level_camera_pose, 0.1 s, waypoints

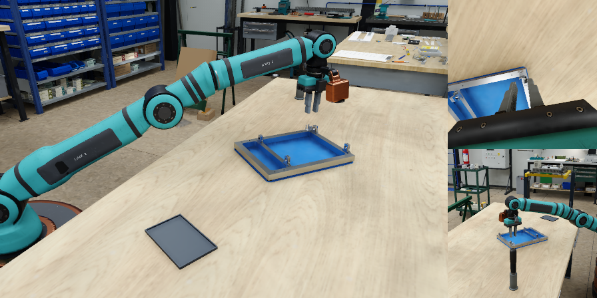R 314 413 1159, 0 100 -1, 92 0 39, 22. Base. Camera 518, 0 44 90, 100 0 0
R579603540500600499592500539022 B500500500

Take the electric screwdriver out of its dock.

R578603540499600500592501539022 B518527500
